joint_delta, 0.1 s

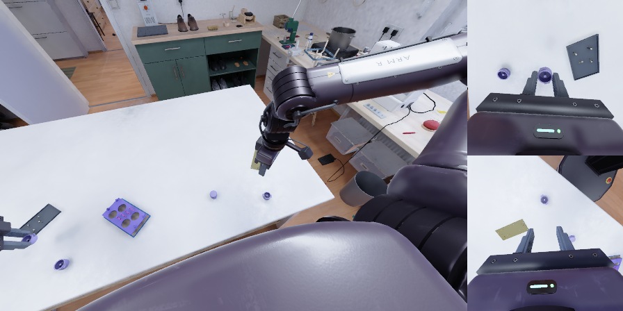R joints 136 53 -133 134 -70 16 126, 355 -218 208, -1 0 -100, -60 80 0, 46. L joints 95 80 -114 70 -70 10 11, 421 596 84, 6 -4 -100, 94 34 4, 30. Torso joints 713. Base. Camera 124 -21 655, 56 -20 -81, -33 -95 0

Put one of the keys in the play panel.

R385539515502503392386500 L481487520545517490713495 T502 B500500500
